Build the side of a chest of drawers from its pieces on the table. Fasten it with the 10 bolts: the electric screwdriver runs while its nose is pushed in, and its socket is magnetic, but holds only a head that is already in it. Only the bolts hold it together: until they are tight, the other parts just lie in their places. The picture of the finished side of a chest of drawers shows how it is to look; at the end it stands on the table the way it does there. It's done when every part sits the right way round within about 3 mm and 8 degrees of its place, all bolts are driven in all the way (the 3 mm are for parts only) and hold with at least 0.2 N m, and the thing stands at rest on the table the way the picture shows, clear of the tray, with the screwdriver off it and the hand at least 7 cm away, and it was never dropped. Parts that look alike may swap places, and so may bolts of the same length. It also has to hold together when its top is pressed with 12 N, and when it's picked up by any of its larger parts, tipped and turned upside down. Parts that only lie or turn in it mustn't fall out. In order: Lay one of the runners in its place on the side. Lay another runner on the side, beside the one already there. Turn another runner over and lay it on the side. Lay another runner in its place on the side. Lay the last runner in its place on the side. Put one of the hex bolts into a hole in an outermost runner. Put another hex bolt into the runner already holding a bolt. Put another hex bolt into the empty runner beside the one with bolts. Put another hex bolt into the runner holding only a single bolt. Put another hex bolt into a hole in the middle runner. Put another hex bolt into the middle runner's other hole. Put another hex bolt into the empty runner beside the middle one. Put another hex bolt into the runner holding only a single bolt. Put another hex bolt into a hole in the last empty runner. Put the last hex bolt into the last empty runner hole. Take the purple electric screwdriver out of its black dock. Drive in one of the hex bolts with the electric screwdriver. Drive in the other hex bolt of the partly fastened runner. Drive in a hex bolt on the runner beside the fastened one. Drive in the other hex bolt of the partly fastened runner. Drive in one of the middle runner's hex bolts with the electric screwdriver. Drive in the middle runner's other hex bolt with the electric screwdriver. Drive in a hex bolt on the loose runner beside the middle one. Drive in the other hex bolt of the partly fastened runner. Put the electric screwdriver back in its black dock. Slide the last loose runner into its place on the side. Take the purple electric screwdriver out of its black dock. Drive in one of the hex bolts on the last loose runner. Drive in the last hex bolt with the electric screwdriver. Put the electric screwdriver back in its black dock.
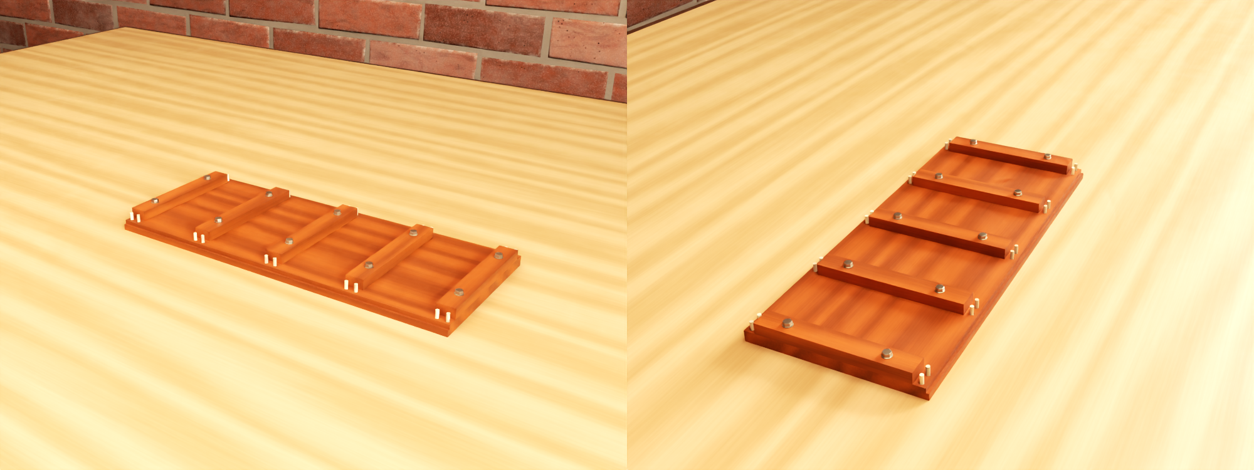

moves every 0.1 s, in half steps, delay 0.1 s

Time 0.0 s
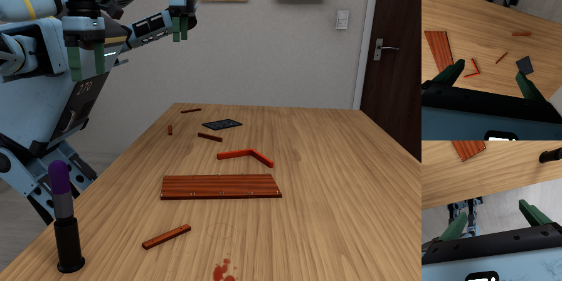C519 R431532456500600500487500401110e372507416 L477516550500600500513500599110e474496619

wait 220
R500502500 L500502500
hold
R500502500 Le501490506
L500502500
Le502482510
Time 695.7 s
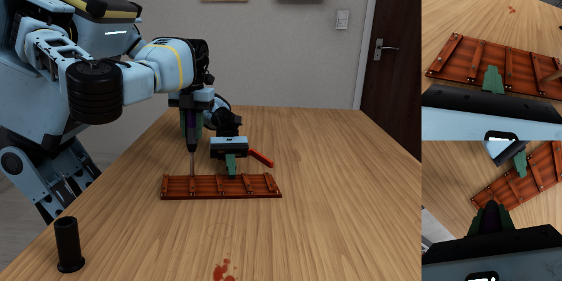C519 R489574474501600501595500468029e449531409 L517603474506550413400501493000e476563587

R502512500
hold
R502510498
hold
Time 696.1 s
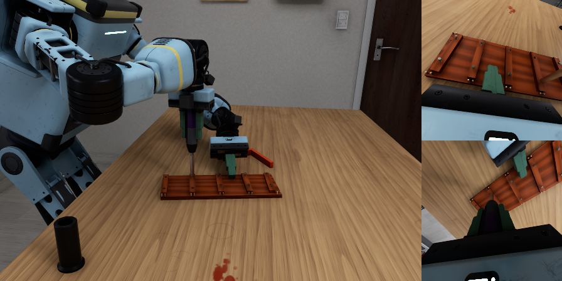C519 R489574474501600501595500468029e449531409 L517603474506550413400501493000e476563587

hold
hold
R502510500
R502512500
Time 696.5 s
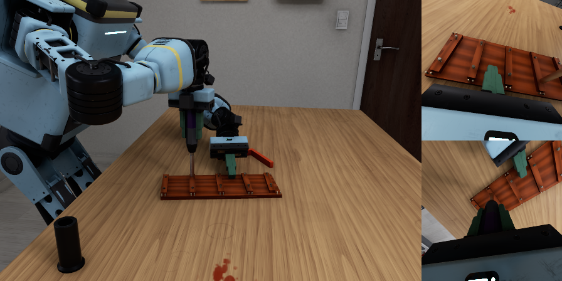C519 R489574474501600501595500468029e449531409 L517603474506550413400501493000e476563588

hold
hold
hold
hold
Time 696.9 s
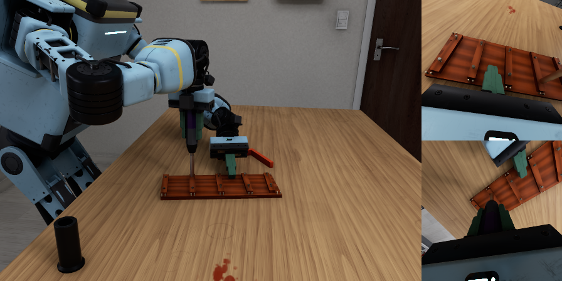C519 R489574474501600501595500468029e449531409 L517603474506550413400501493000e476563587

hold
R502510498
hold
R502512498
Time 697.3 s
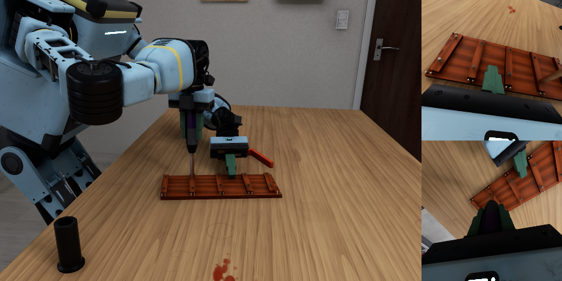C519 R489574474500600501595500468029e449531409 L517603474506550413400501493000e476563588

hold
hold
hold
hold
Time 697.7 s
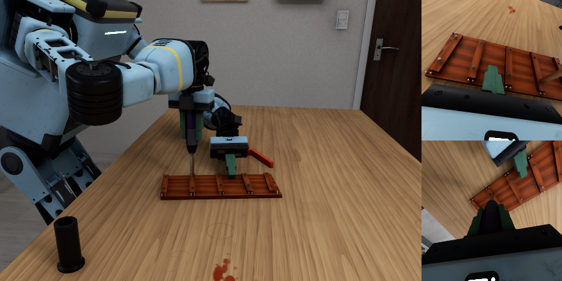C519 R489575474501600501595500468029e449531409 L517603474506550413400501493000e476563587

hold
hold
hold
R502512500
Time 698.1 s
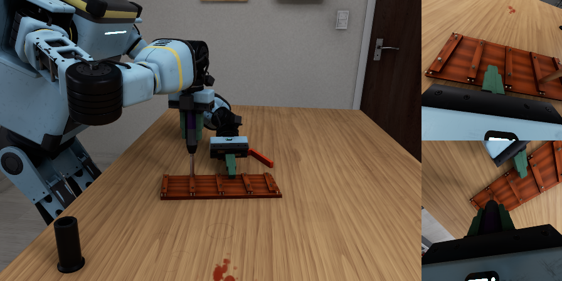C519 R489575474501600501595500468029e449531409 L517603474506550413400501493000e476563587

hold
hold
hold
R502510498
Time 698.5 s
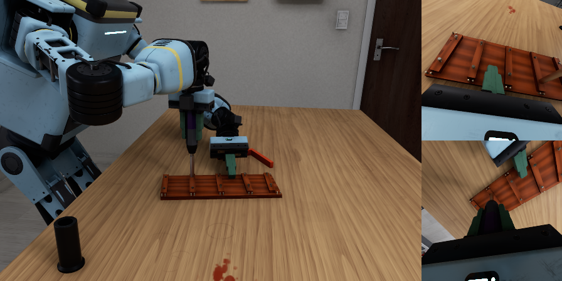C519 R489575474500600501595500468029e449531409 L517603474506550413400501493000e476563587

hold
hold
hold
R502512500
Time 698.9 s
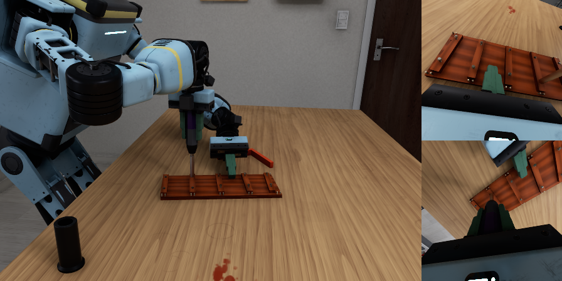C519 R489575474500600501595500468029e449531409 L517603474506550413400501493000e476563588

hold
hold
hold
Re479616542
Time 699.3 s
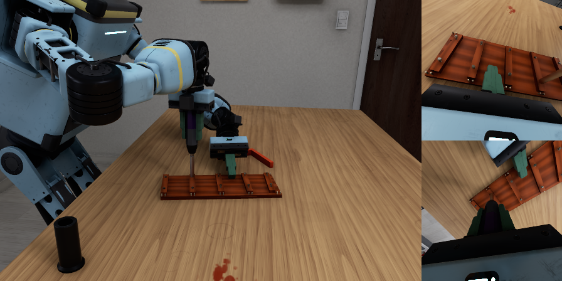C519 R489575474500600501595500468029e449531409 L517603474506550413400501493000e476563587

hold
hold
hold
hold
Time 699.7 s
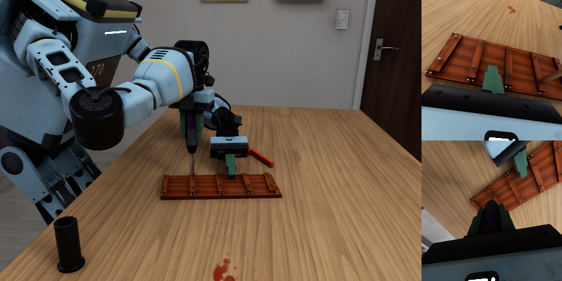C519 R489575474501600500595500467029e447545414 L517603474506550413400501493000e476563587

hold
hold
hold
hold
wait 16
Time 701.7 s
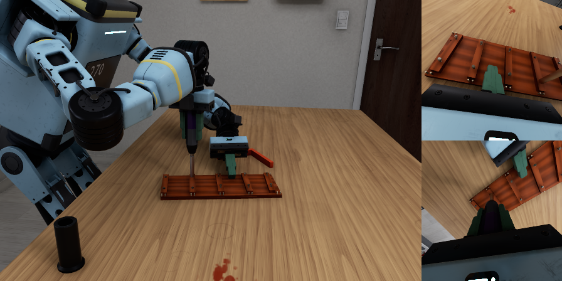C519 R489575474501600501595500467029e447545414 L517603474506550413400501493000e476563587

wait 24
R502510498
R502504498e499494494
R502498498
R502490498e505480493
R502486498
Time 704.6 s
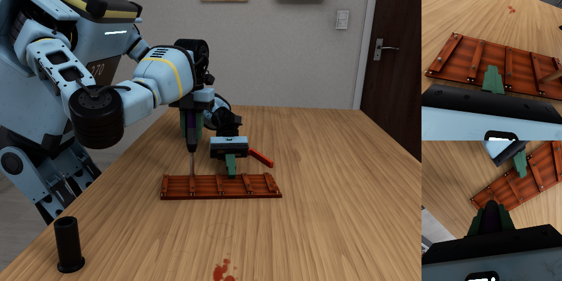C519 R489574474501600501595500467029e448543413 L518603474506550413400501493000e476563588

R504478499e509474492
R506480501e513472496
R523486502e518468499
R541492505e525464506
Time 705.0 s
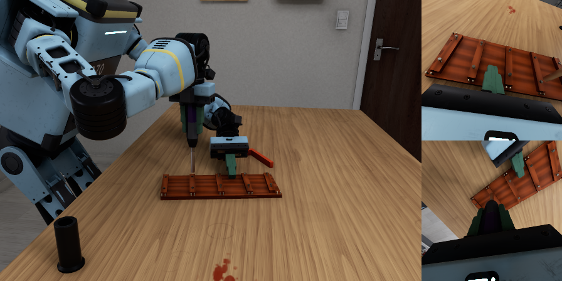C519 R491570474500600500595500467029e450538413 L518603474506550413400501493000e476563587

R564492509e537450514
R577492511e541454523
R568492509
R550496506
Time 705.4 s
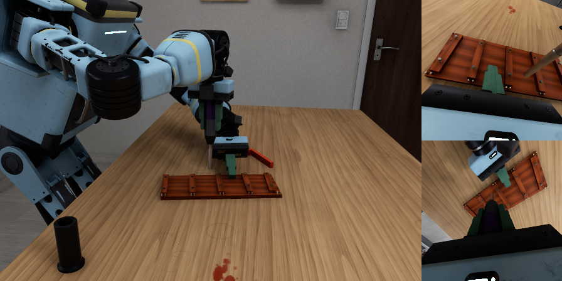C519 R505568476500600501595500467029e458529417 L518603474506550413400501494000e476563587

R527500503
R510504500
hold
hold
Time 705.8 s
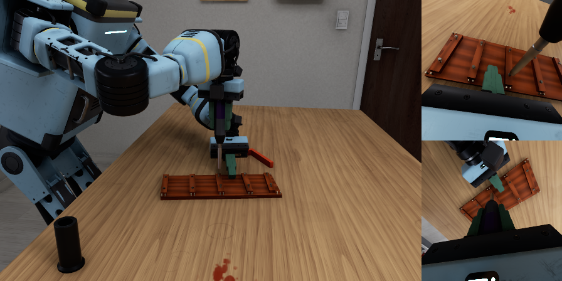C519 R508569477500600501595500467029e459529419 L518603474506550413400501493000e476563587

hold
hold
hold
hold
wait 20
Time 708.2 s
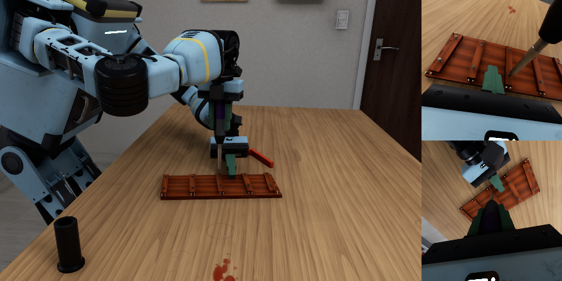C519 R508569477500600501595500467029e459530419 L518603474506550413400501493000e476563587

hold
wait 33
R501500496
R501502492
R501504492
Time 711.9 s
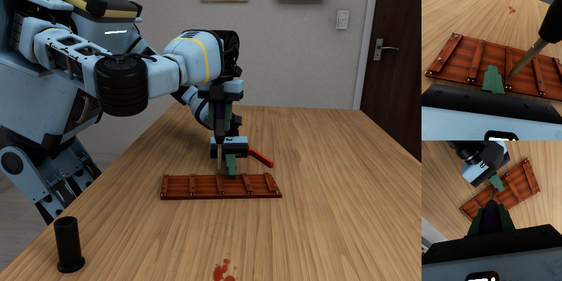C519 R508569476500600501595500467029e459530418 L518603474506550413400501493000e476563587

R501506492
R501508494
R501510496
R502510498
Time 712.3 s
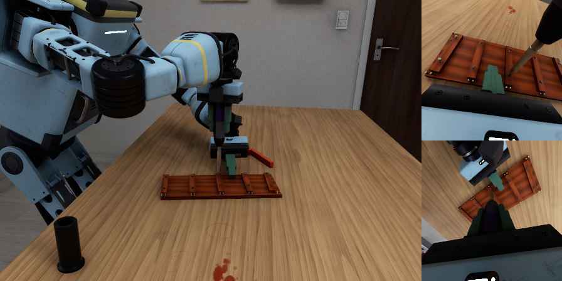C519 R508571475500600501595500467029e458530417 L518603474506550413400501493000e476563587

R502512500
R502512500
R502512500
R502514498
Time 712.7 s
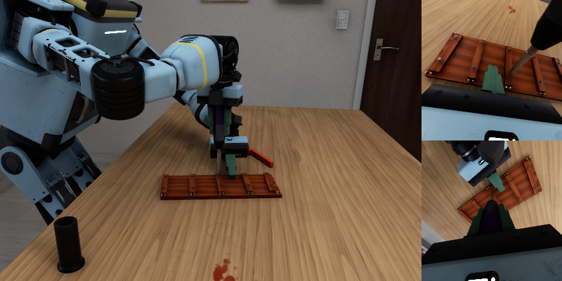C519 R508572475501600501595500467029e458531418 L518603474506550413400501493000e476563587

hold
hold
R502510498
hold
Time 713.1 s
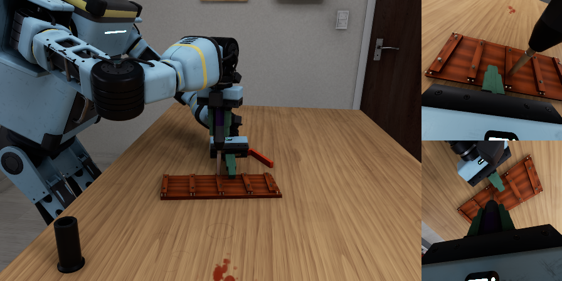C519 R508573475500600501595500467029e458531418 L517603474506550413400501493000e476563587

R502510498
R502510500
R502512500
hold
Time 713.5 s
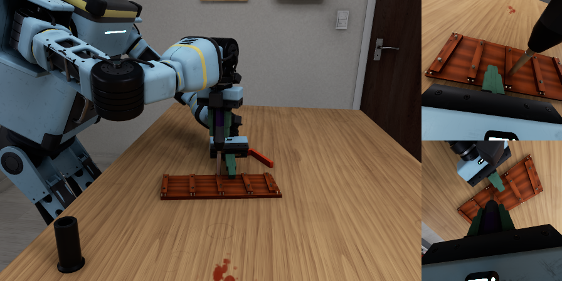C519 R508573475500600501595500467029e458532418 L517603474506550413400501493000e476563587

hold
R502512498
hold
hold
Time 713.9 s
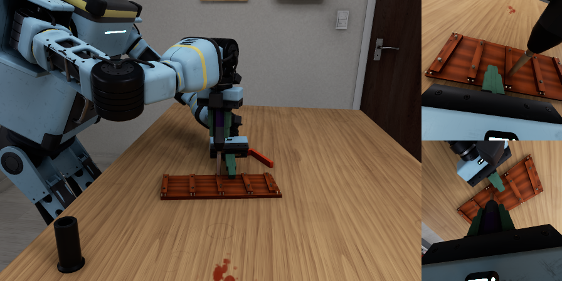C519 R508573475501600501595500467029e458532418 L517603474506550413400501493000e476563587

hold
R502512500
hold
hold
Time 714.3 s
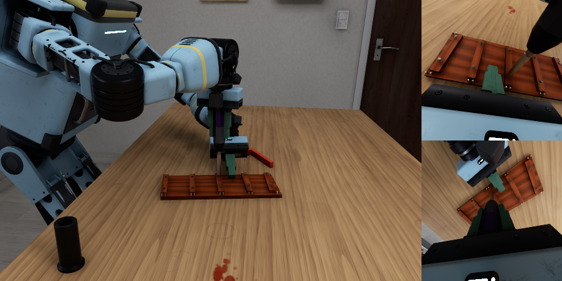C519 R508574475500600501595500467029e458532418 L517603474506550413400501493000e476563587

R502512498
hold
hold
hold
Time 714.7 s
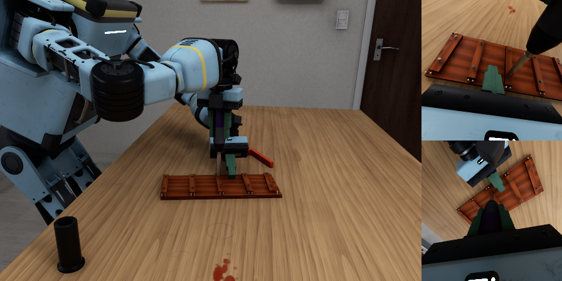C519 R508574475501600501595500467029e458532418 L517603474506550413400501493000e476563587

hold
R502512498
hold
hold
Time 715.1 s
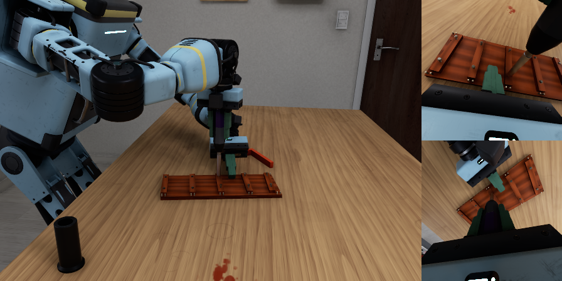C519 R508574475501600501595500467029e457532418 L517603474506550413400501493000e476563587

R502512500
hold
hold
hold
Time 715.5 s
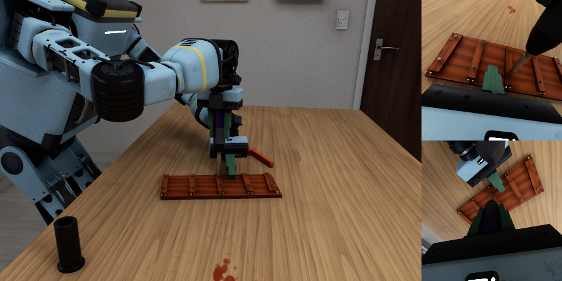C519 R508574475500600501595500467029e458532418 L517603474506550413400501493000e476563587

hold
R502512498
hold
hold
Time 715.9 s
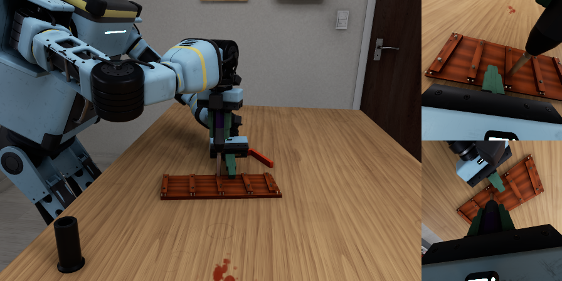C519 R508574475501600501595500467029e457532418 L517603474506550413400501493000e476563587

hold
hold
R502512498
hold
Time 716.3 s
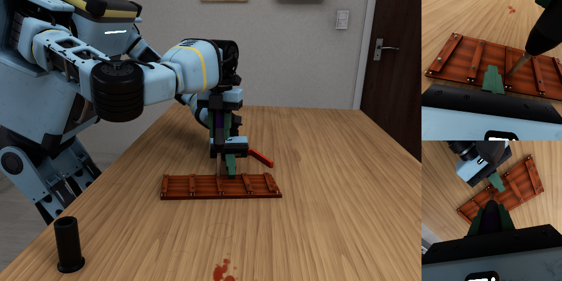C519 R508574475501600501595500467029e457532418 L517603474506550413400501493000e476563587

hold
hold
R502512500
hold
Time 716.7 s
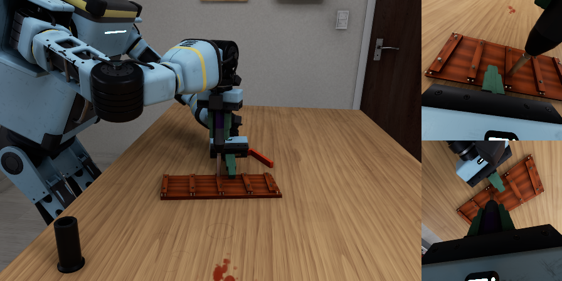C519 R508575475501600501595500467029e457532418 L517603474506550413400501493000e476563587

hold
hold
R502512498
hold
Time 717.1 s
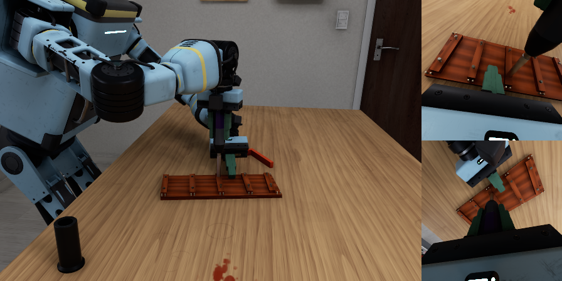C519 R508575475500600501595500468029e457532418 L517603474506550413400501493000e476563587

hold
hold
hold
hold
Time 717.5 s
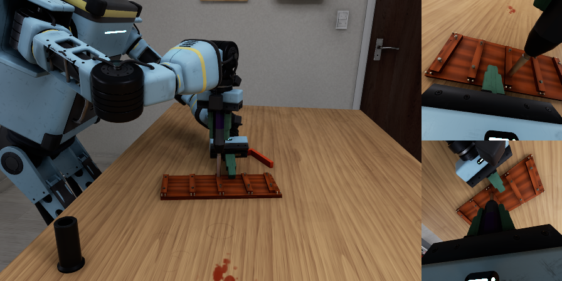C519 R508575475501600501595500467029e457532418 L517603474506550413400501493000e476563587

hold
hold
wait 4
Re482614550
hold
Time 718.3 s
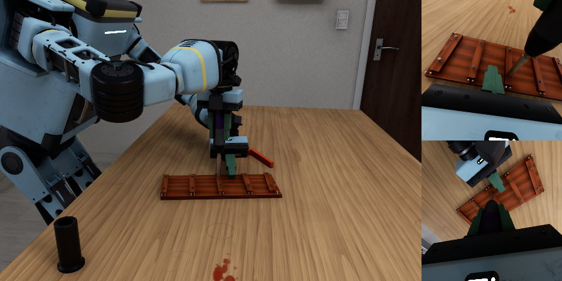C519 R508574476500600500595500468029e457538420 L517603474506550413400501493000e476563587

R501516496
hold
hold
hold
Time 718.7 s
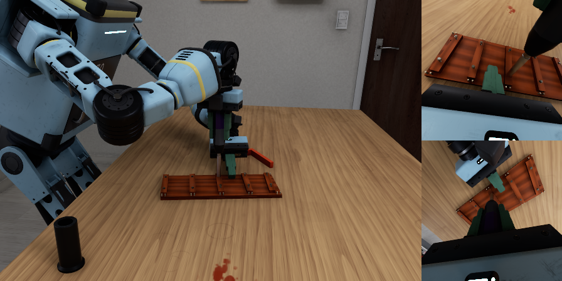C519 R508575475501600501595500467029e456546424 L517603474506550413400501493000e476563587

hold
hold
hold
R502506500e499496494
R502498500
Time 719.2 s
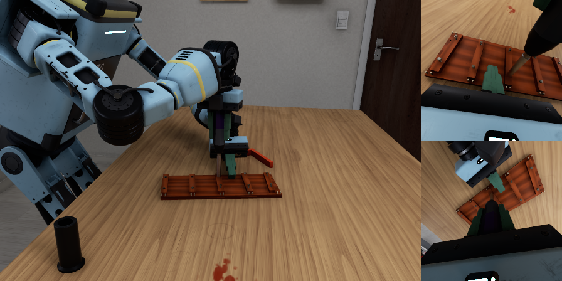C519 R508575475501600501595500467029e456546424 L517603474506550413400501493000e476563587

R502490500e505482491
R502486498
R502480498e507476491
R503480495e506472489
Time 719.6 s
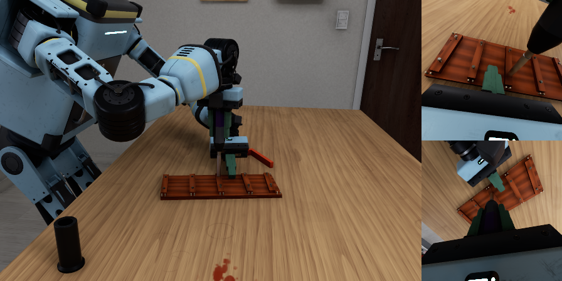C519 R508572475500600501595500467029e457542422 L518603474506550413400501493000e476563587

R505486483e499470480
R507490468e491466469
R507490448e483456458
R509490436e478452453
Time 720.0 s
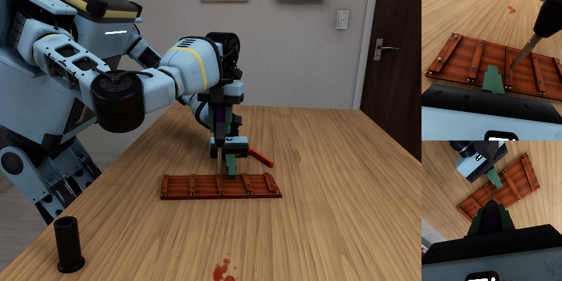C519 R508569471501600501595500467029e455534416 L518603474506550413400501493000e476563587

R508492442
R505498459
R504502477
R503504491
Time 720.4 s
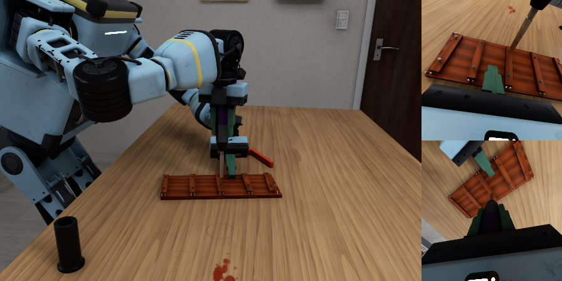C519 R509568460500600501595500467029e452530411 L518603474506550413400501493000e476563588

hold
R502502500
hold
hold
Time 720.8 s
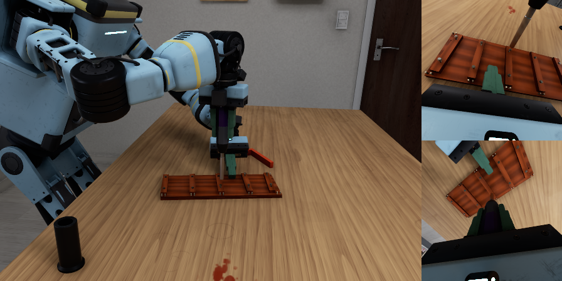C519 R509569459500600501595500467029e451530411 L518603474506550413400501493000e476563588

hold
hold
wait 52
R501500494
R499502492
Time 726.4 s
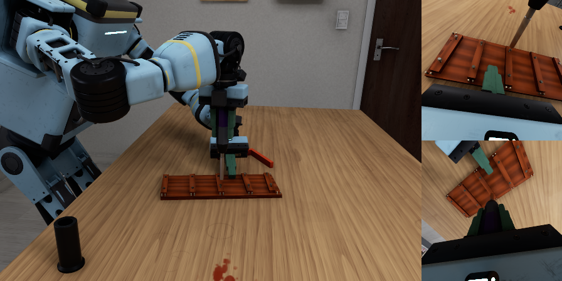C519 R509569459500600501595500467029e451530410 L518603474506550413400501493000e476563588

R499506492
R501508494
R501510496
R502512498
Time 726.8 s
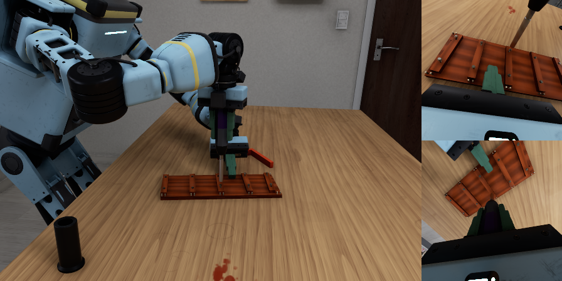C519 R509570458501600501595500467029e450531410 L518603474506550413400501493000e476563588

R502512500
R502512500
R502512500
R502514500
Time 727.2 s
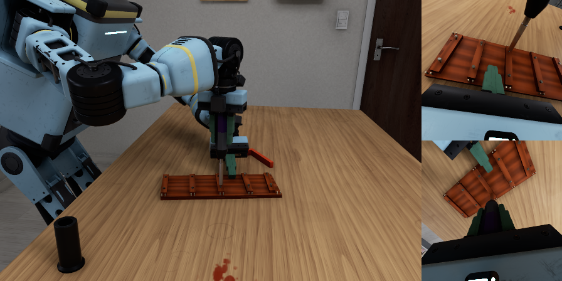C519 R509572458501600501595500467029e450532410 L518603474506550413400501493000e476563587

hold
hold
R502510498
R502512498
